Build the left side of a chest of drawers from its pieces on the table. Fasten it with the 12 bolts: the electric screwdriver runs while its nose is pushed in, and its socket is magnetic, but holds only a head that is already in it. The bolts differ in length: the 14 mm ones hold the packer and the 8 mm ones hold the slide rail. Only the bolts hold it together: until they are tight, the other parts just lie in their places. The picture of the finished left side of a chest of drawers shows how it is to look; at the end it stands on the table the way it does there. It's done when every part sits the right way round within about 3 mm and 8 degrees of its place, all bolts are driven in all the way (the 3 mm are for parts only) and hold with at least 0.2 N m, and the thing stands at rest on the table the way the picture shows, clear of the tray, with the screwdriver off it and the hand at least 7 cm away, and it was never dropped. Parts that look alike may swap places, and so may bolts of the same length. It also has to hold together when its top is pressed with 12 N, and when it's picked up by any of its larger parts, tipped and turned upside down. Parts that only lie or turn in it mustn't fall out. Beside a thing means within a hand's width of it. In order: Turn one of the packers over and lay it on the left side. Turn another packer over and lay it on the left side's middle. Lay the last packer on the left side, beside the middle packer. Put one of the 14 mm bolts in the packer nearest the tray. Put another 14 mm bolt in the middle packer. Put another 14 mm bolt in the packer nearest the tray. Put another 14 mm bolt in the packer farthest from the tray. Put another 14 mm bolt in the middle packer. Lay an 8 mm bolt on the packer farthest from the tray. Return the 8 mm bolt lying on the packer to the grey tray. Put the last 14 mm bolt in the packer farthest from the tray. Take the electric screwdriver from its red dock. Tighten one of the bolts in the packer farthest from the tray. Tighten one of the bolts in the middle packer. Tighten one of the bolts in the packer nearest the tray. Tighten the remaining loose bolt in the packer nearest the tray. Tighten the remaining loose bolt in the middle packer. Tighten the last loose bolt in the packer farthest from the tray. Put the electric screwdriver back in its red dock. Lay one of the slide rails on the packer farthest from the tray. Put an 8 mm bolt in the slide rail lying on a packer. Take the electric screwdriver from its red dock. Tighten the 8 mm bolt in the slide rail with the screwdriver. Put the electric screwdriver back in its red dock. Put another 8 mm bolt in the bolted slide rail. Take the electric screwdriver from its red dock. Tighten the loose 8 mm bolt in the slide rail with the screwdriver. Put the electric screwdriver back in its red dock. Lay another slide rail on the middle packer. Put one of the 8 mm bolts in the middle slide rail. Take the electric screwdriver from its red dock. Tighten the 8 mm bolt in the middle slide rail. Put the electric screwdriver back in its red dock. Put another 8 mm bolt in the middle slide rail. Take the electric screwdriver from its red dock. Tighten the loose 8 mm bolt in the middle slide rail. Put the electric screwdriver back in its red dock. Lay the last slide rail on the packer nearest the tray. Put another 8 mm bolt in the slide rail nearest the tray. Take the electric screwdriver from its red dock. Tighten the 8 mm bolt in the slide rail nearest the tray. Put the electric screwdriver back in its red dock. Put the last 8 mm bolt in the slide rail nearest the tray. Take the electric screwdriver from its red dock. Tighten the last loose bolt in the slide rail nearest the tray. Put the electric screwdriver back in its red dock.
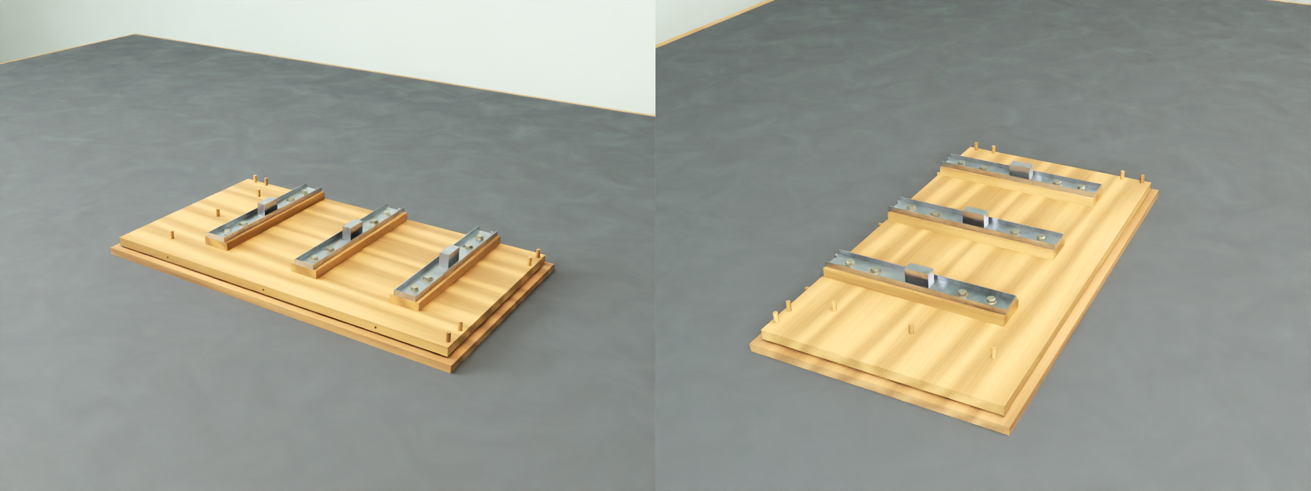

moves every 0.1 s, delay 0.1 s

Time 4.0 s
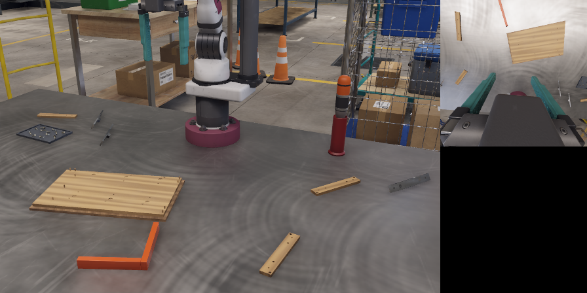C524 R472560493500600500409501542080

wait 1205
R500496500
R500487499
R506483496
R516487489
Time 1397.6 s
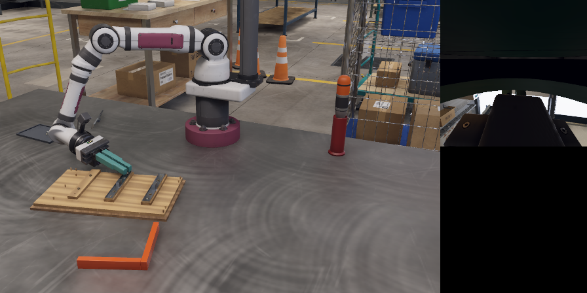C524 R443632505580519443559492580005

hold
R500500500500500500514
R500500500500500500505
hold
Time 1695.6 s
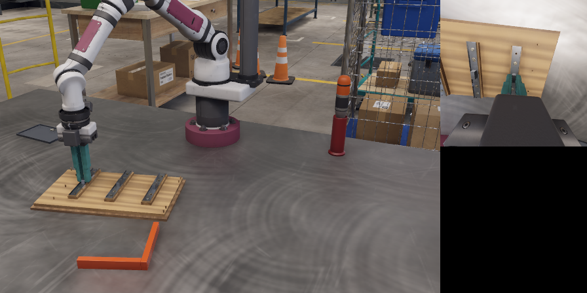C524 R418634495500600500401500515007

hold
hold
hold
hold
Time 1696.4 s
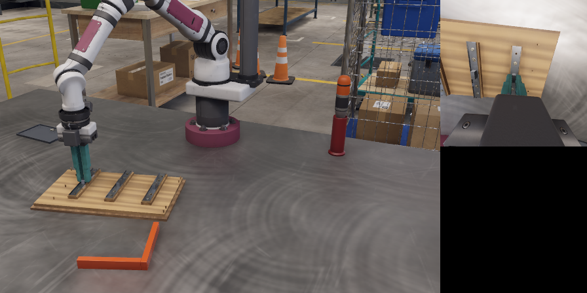C524 R418634495500600500401500515007

hold
hold
hold
hold
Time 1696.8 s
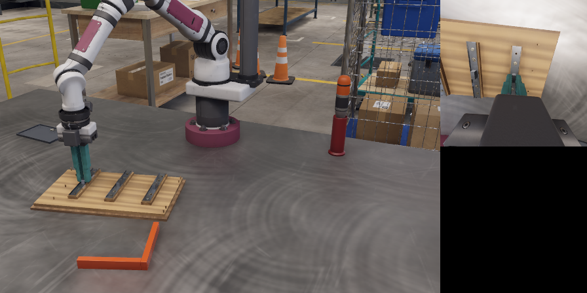C524 R418634495500600500401500515007

hold
hold
hold
hold
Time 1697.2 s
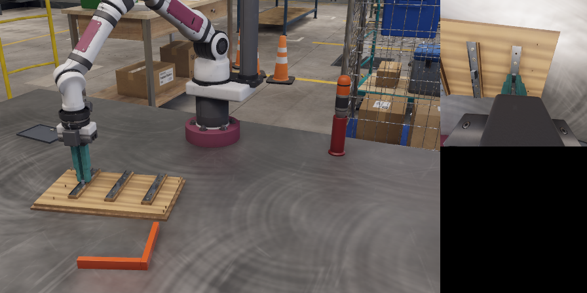C524 R418634495500600500401500515007

hold
hold
R500500500500500500490
hold
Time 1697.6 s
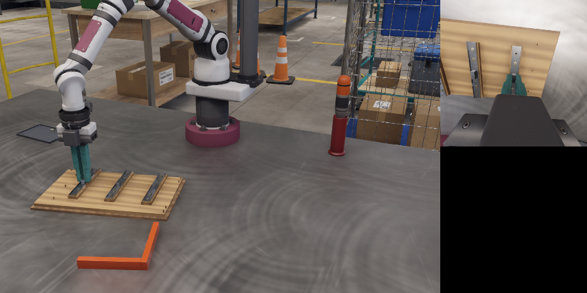C524 R418634495500600500401500515007

R500501500500500500514
R500501500500500500507
hold
hold
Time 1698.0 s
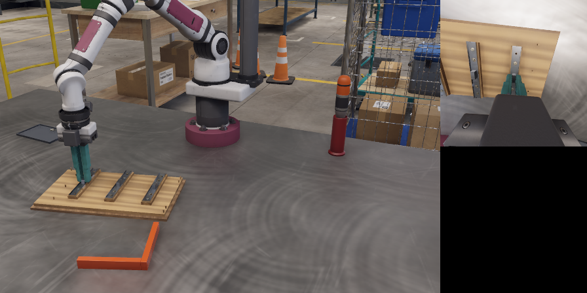C524 R418634495500600500401500515015

R500500500
hold
hold
hold
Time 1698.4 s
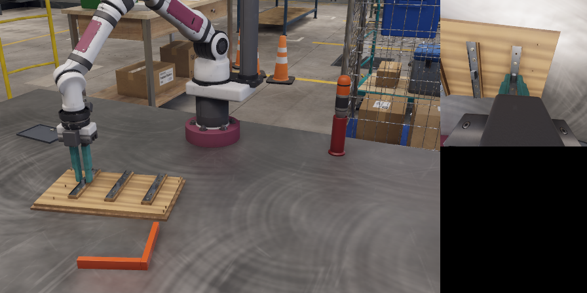C524 R418634495500600500401500515014

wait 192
R500499500
R500491500
R499482502500502500496
R495474509500512500500
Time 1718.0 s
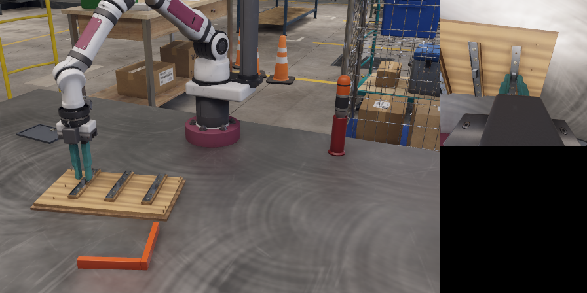C524 R417629496500600500402500519013

R491471517500523500500
R487476525499533500500
R482484531499540500500
R480490534500542499500
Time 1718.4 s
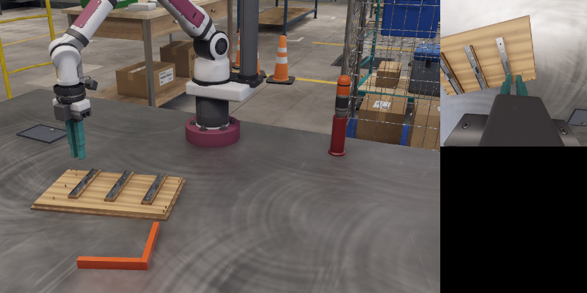C524 R412620506499600498419501558010

R480494535500543499500
R480497533500543499500
R481498531500543499500
R482500529500542500500
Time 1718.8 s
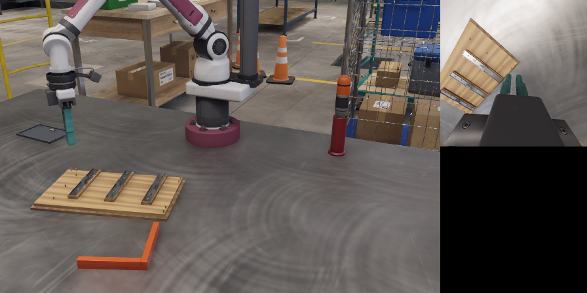C524 R403618520500600497469503595010

R483501527500542500500
R483500527500542499500
R483499527500543499500
R484499527500542499500
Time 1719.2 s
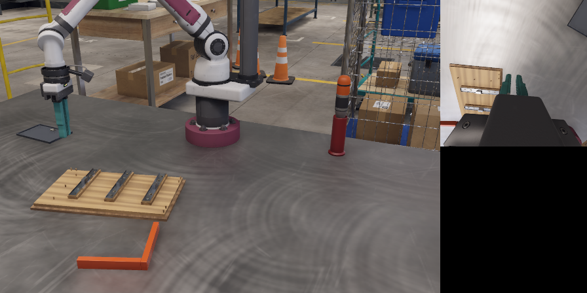C524 R395618533499600496539504592010

R486500526499542499500
R486501526499542499500
R485501526500542499500
R484500526500542499500
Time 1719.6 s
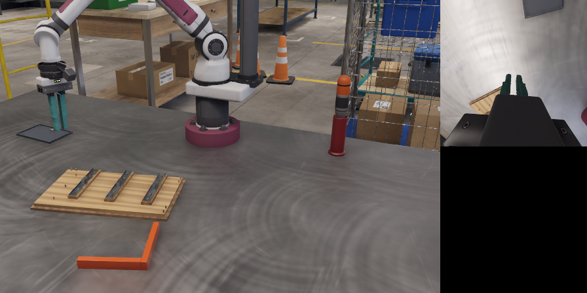C524 R390618543499600495582503557010

R484500526499541499500
R484500525499541499500
R484500524500542498500
R484501525500542498500
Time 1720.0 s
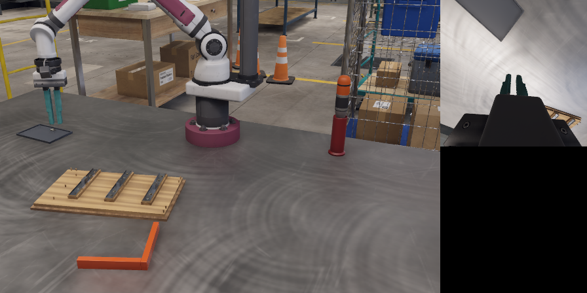C524 R383618554499600494600501498010

R484501526499542499500
R484500527499542499500
R483501529499542498500
R483502530499541498500
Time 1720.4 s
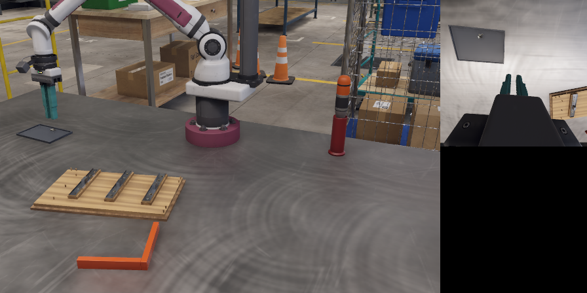C524 R375619568499600493574496433010

R483504532499541498500
R483505533499542498500
R483506534500542498500
R481511535500541497500
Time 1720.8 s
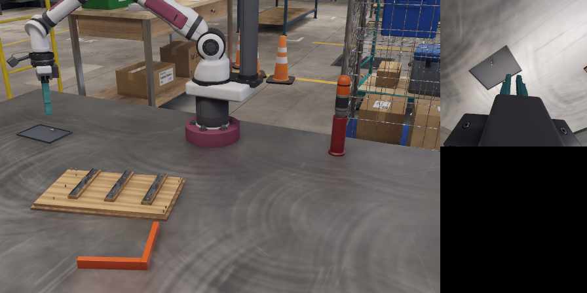C524 R368621582498600492521493402010

R479518534499540497500
R484526525499533498500
R490531515500523500500
R495526506501512500500
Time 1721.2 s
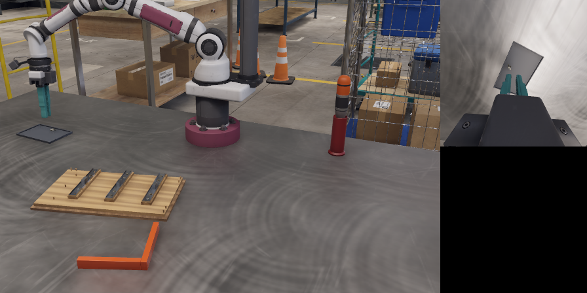C524 R362630591499600491479491403010

R498518502
R499511500
R500506499
R500503499
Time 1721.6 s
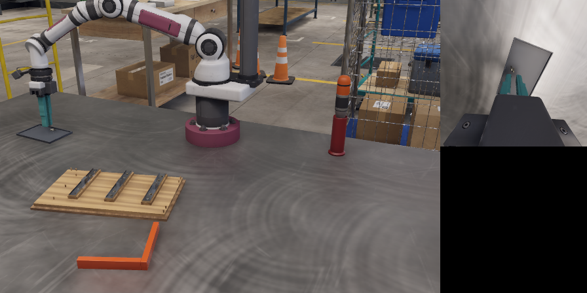C524 R362636592498600492476492403010

hold
hold
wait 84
R500500500502501502500
R500501501506502504500
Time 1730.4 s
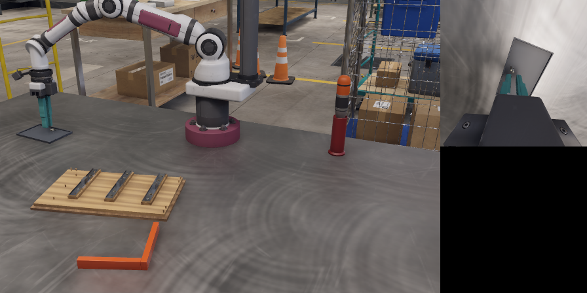C524 R362636592498600492476492403010

R499500501506501505500
R499499501504501503500
hold
hold
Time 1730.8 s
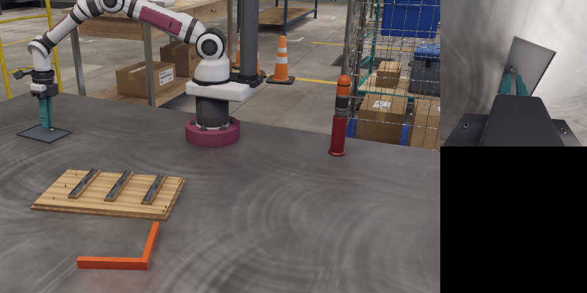C524 R361636592492600500474498403010

hold
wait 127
R501502500498501498500
R502503500495502496500
R502503500495502496500
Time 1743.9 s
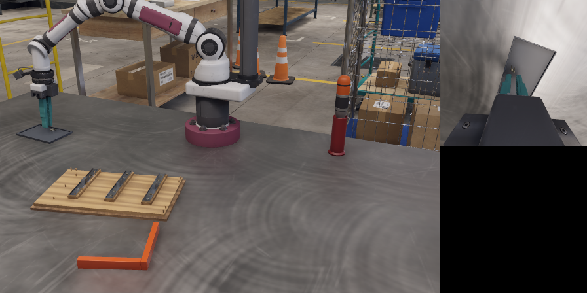C524 R362637592496600496473495404010

R501503500496501497500
R501503500
R501503500
R500503500
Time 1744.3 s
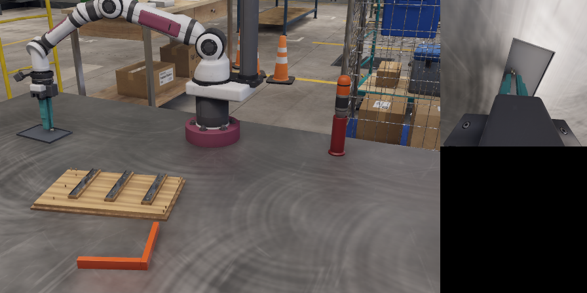C524 R362638592498600493472493404010

R500503500
R500502500
R500502500
hold
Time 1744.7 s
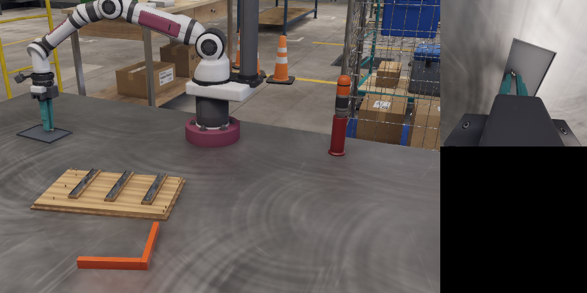C524 R362639592498600493472493404010

hold
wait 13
R500500501500501500497
hold
R499500500
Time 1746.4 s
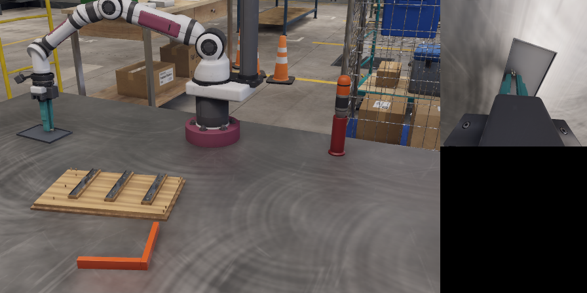C524 R362639592498600493471493405005

R499500500500500500497
hold
hold
R500500500500500500507
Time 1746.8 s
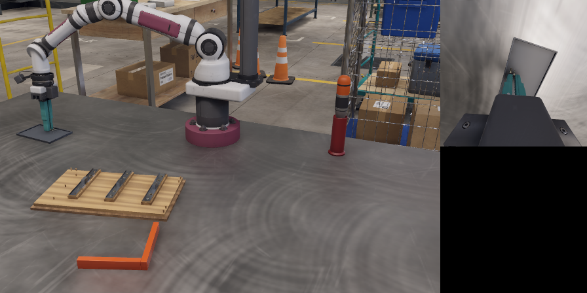C524 R362639592498600493471492405004

hold
hold
hold
hold
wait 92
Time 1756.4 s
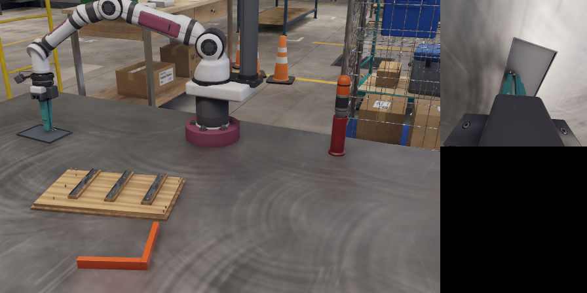C524 R362639592498600493471493405005

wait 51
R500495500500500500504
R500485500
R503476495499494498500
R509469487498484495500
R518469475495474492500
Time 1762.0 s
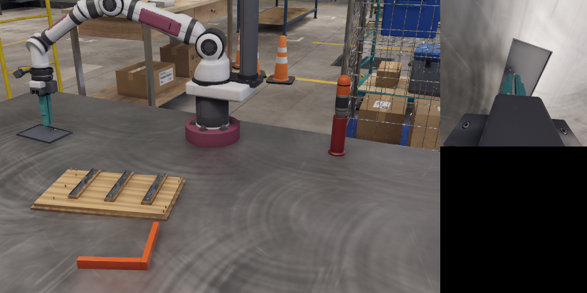C524 R363632591500600492477492403005

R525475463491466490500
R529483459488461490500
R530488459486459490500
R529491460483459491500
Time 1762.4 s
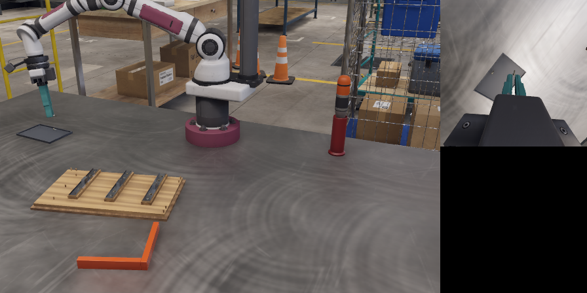C524 R373622576518597484526480406005

R529494461480461491500
R529495461478462492500
R528495462476462494500
R527495464474463495500
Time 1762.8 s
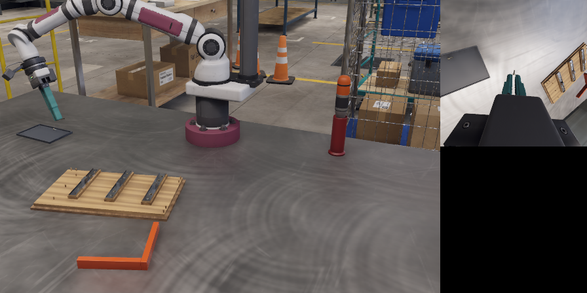C524 R387619557543587474571450451005

R526496465472465495500
R525496465470467496500
R526496465468468497500
R527496465467470498500
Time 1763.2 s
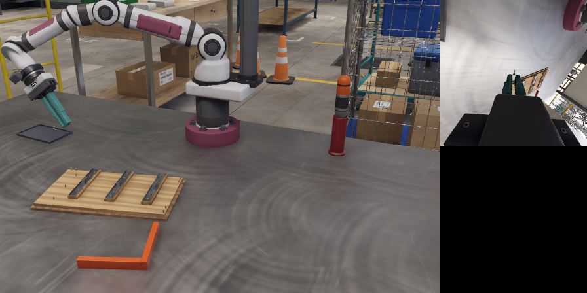C524 R397617542562571467578439515005

R527497464465472498500
R528499463463475498500
R529501462462477499500
R530504460461479500500
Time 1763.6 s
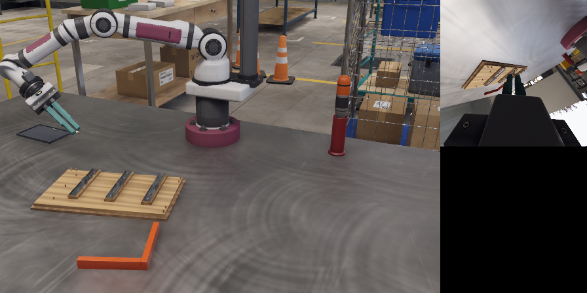C524 R409617527577551461561462570005

R531509458461481500500
R528516463465485500500
R520525472473490500500
R511527483483495500500
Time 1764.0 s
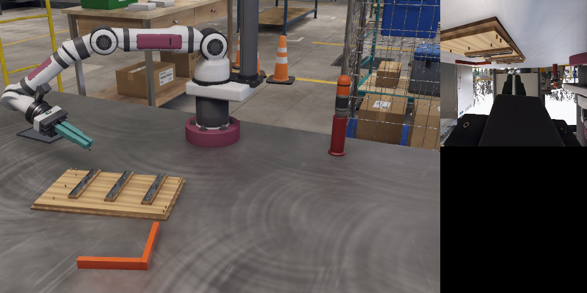C524 R420622513585533460543499590005

R505522493492499500500
R501514499
R499507500
R499503500500500501500
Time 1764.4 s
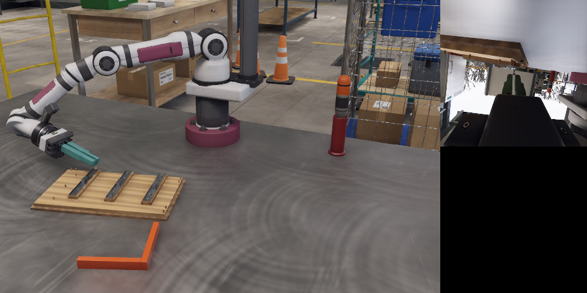C524 R422629510587528459541509591005

hold
hold
hold
R500501500
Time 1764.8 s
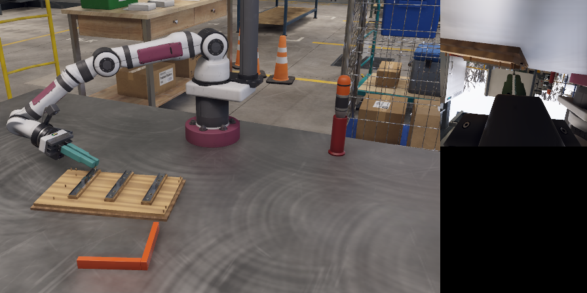C524 R422630510586529459541509591005

hold
hold
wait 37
R499500500
R498501500
